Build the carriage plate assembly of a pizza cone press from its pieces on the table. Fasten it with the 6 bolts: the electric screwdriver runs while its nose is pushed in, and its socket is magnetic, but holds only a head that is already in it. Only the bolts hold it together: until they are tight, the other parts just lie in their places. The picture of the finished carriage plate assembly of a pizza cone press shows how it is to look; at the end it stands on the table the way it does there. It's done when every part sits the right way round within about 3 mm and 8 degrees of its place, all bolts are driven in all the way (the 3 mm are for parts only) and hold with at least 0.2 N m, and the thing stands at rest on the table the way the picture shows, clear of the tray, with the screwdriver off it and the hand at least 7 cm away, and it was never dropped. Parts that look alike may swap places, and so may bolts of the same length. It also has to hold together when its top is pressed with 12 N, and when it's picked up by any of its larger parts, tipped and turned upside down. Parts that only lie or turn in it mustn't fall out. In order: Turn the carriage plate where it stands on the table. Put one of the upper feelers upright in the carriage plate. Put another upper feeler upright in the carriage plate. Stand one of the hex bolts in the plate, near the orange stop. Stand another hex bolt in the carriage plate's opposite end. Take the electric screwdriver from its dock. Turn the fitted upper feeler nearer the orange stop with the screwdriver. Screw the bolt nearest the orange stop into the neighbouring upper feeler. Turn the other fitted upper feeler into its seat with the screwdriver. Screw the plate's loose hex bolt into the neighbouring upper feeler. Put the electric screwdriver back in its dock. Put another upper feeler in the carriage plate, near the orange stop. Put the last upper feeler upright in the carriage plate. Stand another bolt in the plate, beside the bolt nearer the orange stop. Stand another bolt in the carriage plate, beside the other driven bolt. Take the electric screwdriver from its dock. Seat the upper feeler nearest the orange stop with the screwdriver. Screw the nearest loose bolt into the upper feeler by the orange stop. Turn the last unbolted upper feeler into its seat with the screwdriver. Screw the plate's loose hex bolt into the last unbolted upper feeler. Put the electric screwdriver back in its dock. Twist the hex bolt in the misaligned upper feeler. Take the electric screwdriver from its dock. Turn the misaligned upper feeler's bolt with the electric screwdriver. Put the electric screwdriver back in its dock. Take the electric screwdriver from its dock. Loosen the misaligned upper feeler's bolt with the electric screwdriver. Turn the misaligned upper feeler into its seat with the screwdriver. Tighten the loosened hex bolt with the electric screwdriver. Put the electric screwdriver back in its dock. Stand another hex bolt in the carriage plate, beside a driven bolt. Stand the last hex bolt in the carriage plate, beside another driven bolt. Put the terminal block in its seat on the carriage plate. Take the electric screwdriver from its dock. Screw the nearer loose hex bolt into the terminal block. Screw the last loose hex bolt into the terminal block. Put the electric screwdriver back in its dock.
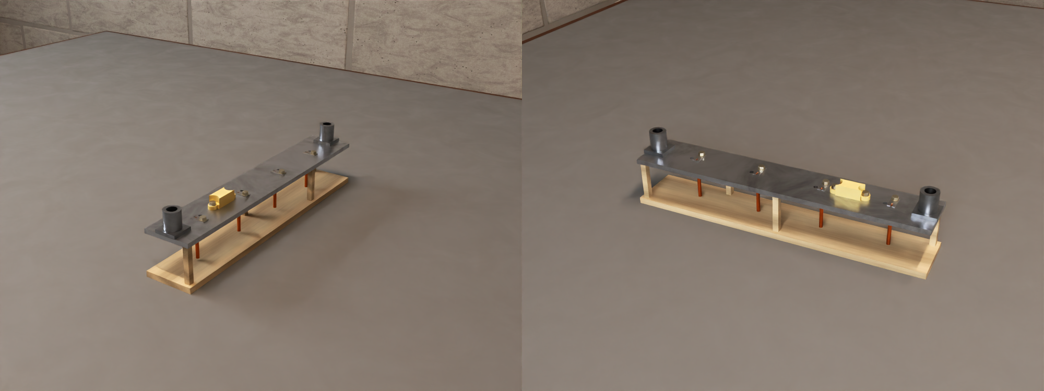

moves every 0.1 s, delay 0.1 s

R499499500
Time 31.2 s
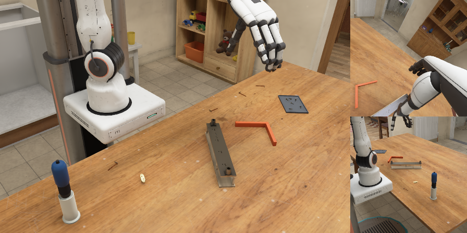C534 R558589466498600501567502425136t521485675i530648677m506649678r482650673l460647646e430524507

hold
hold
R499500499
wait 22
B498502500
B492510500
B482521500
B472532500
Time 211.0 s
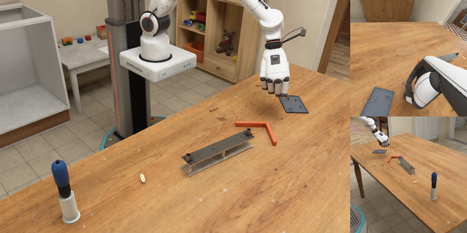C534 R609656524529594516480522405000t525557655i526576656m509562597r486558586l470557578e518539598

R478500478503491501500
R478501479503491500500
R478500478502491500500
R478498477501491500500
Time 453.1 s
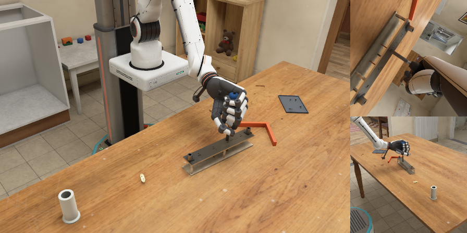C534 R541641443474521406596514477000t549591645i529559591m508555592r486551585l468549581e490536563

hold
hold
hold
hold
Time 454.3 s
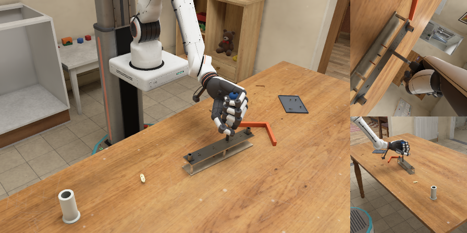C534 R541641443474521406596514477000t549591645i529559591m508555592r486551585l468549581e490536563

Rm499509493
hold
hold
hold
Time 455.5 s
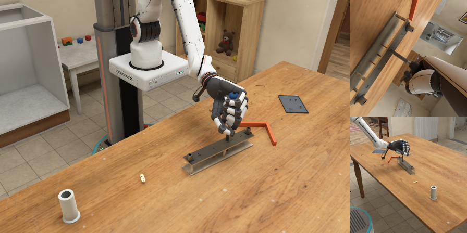C534 R541641443474521406596514477000t549591645i529559591m507555593r486551585l468549581e490536563

R498502501i501507492
R498501502m500509493l499509491
R499499502498501501500
R499498502
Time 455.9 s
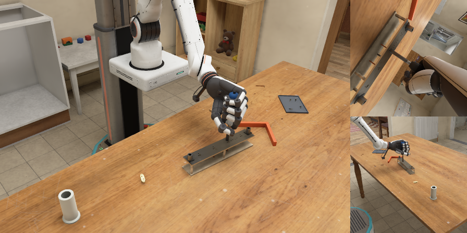C534 R541641443474521406596514477000t549591645i529559591m508555593r486551585l468549581e490536563

R499497502
R499497502l500509491
R499495502
R499493502
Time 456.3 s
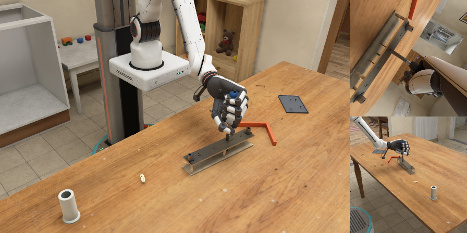C534 R541640444473519406596514476000t549591645i529559591m508555593r486551586l468549581e490536564

R499492502l500509490
Rm500509493
hold
R500498500
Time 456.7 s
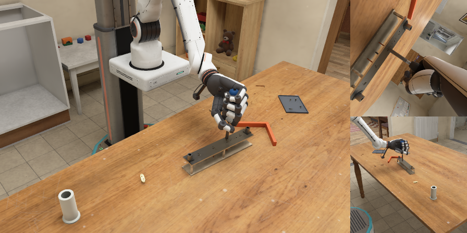C534 R541638444473518405596514476000t549591645i529559591m508555592r486551585l468549581e490535565

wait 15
Ri500508493
hold
hold
hold
hold
hold
hold
hold
hold
Ri501507493
hold
hold
hold
hold
hold
hold
hold
hold
Ri501507492
hold
hold
hold
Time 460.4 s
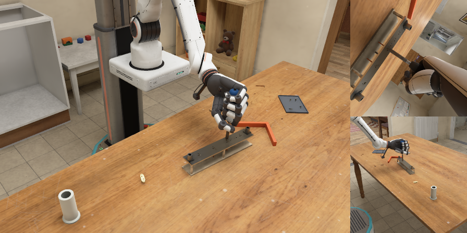C534 R541638444473518405596515476000t549591645i529559591m508555592r486551585l468549581e490535565

hold
hold
hold
hold
hold
Ri500508493
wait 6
Rl499509490
hold
Rr499509494
hold
Rl500509490
Ri501507492r499509493
hold
hold
R498495500
R494492498
R483488493500499498500
R473487489499499497500
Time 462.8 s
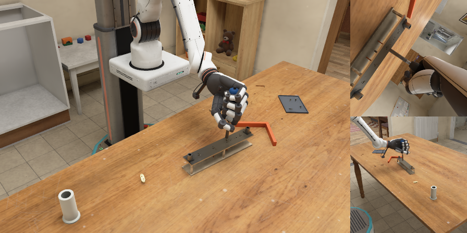C534 R540637444473518405596515476000t549591645i529559591m508555592r486551586l468549581e489534566

R471487489498499497500
R477490491499499498500
R487496495
R495501498500500499500
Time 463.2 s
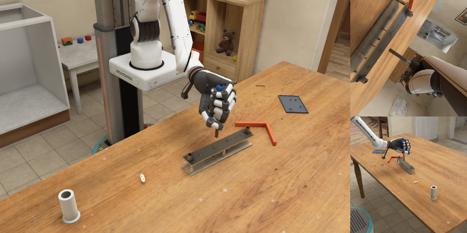C534 R529632439476516404597511477000t549591645i529559591m508555592r486551586l468549581e483533566

R499502500m499510493
hold
hold
hold
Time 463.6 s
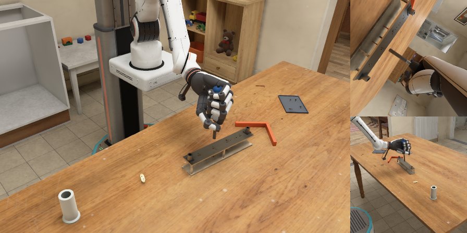C534 R528633438476516404597510477000t549591645i529559591m507555593r486551586l468549581e483533565

hold
hold
hold
hold
Rr499509492
hold
Rm500509493
hold
hold
Rr499509493
hold
hold
Ri500508493
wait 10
R499500501
R499502501501501500500i501507492
R500506501502501501500l500509490
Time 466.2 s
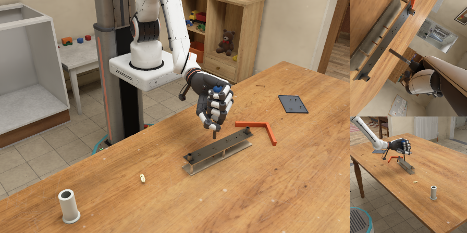C534 R528633438476516404597510477000t549591645i529559591m508555592r486551585l468549581e483533565

R500509500503500501500
R499510500503500501500
R499509500502500501500m500510493
R499507501
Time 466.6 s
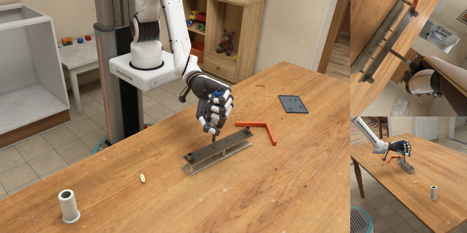C534 R528637438475518405596513477000t549591645i529559591m508555592r486551585l468549581e484535563

R499504501
R499502501502500500500
hold
hold
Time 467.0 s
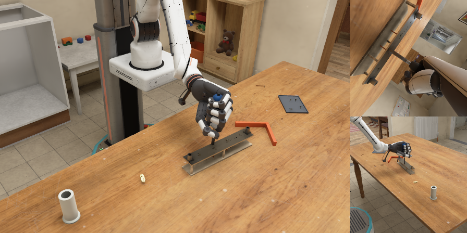C534 R528640438474518405596514477000t549591645i529559591m508555592r486551585l468549581e484536561

hold
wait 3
R500499502
R501500502500499499500
hold
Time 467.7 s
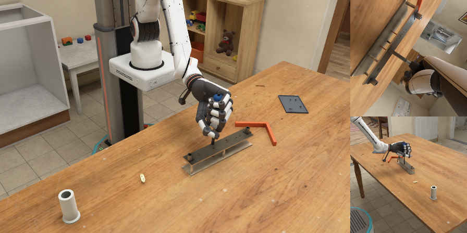C534 R528640438474519405596514477000t549591645i529559591m508555592r486551585l468549581e484535562

R499500501
R499500501
hold
hold
hold
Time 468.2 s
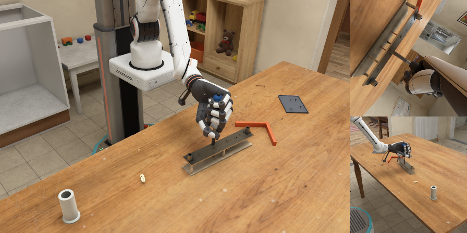C534 R528640438475519405597513478000t549591645i529559591m508555592r486551585l468549581e485536561

hold
R500499501
R501499499
R502499497
R502499497
R503499497
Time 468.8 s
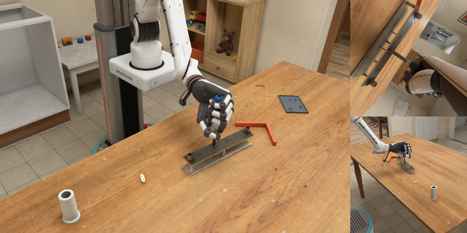C534 R529640437475519405597513478000t549591645i529559591m508555592r486551585l468549581e485536561

R504499497
R504498497i500508493r499509494
R504498498
R503499497
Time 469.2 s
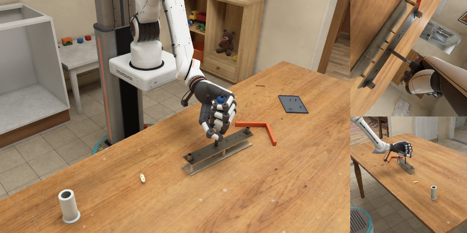C534 R531640435475519405597513478000t549591645i529559591m508555593r486551586l468549581e486537560

R501499495
R500499495r499509493
R499499495
R498499496i501507493
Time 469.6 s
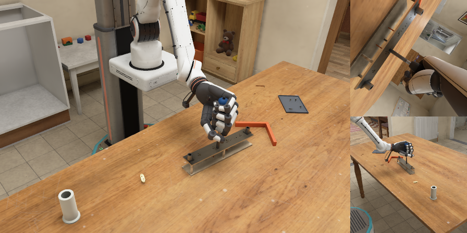C534 R532640433475519405597513478000t549591645i529559591m508555593r486551586l468549581e486538558

R496499496
R495499496
R495499497
R495498499
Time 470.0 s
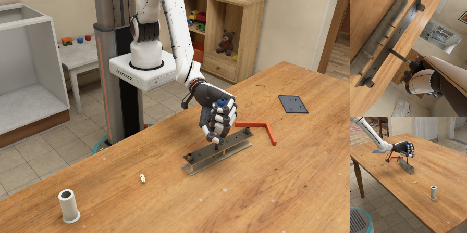C534 R530640431475519405597513478000t549591645i529559591m508555593r486551586l468549581e486538557

R494498500
R493499501i501507492
R493499503
R494499504
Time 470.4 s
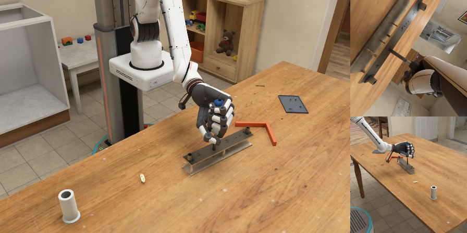C534 R528640431475519405597513478000t549591645i529559591m508555593r486551586l468549581e485538557

R496499505m500509493
R497499505
R497499505
R498499504l500509491
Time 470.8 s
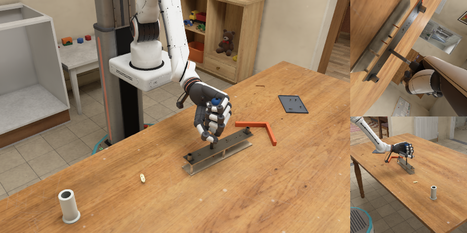C534 R526640433476519405597513478000t549591645i529559591m508555592r486551586l468549581e484537558

R499499503
R499499503
Rr499509492
hold
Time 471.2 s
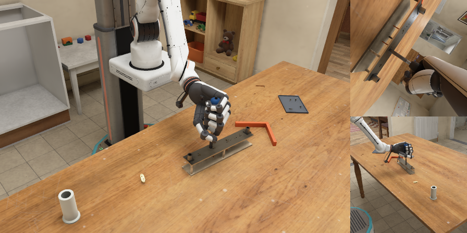C534 R526640434475519405597513478000t549591645i529559591m508555593r486551586l469549581e484537559

hold
hold
Ri500508493
Rr499509493
hold
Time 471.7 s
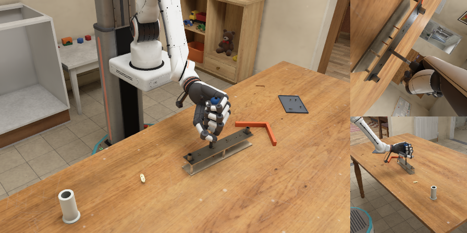C534 R526640434475519405597513478000t549591645i529559591m508555592r486551585l469549581e484537559

hold
hold
hold
hold
Rl499509490
Ri501507492
hold
hold
hold
hold
hold
hold
Rl500509490
Rm499509493
hold
hold
hold
hold
hold
hold
hold
hold
Rm500509493
hold
hold
hold
hold
hold
Ri500508493
hold
hold
hold
hold
hold
Rl500509491
hold
hold
hold
hold
Ri501507492m500510493
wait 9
Rl500509490
hold
hold
hold
hold
hold
hold
hold
hold
R500498501
R500497501
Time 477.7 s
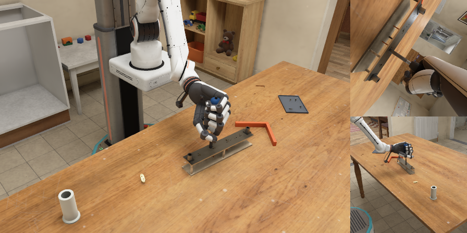C534 R526640434475519405597513478000t549591645i529559591m508555593r486551585l468549581e484537559

R500495501
R500492501
R500492501
hold
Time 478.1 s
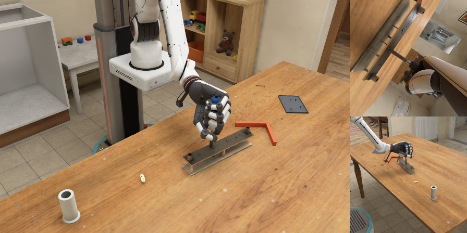C534 R526639434475518405597513478000t549591645i529559591m508555593r486551585l469549581e483536560

R499498501
hold
hold
hold
Rm500509493
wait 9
Rr499509494
hold
hold
Rl499509490
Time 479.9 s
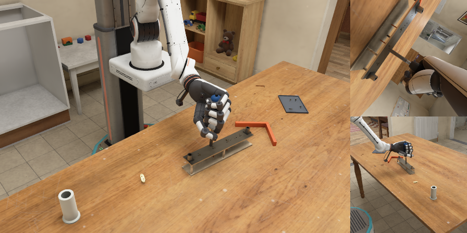C534 R526638434475518405597513478000t549591645i529559591m508555593r486551586l468549581e483536560

Rr499509493
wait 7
Ri500508493
Rl500509490
hold
R499496501
R498493500
R492491494
R483490485
R479490481
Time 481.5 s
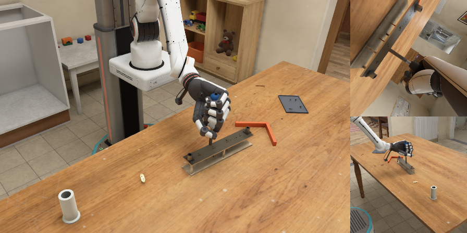C534 R524636433475518405597513477000t549591645i529559591m508555593r486551586l468549581e482535561

R480492482i501507492
R486496488501501500500
R493500495
R498502501
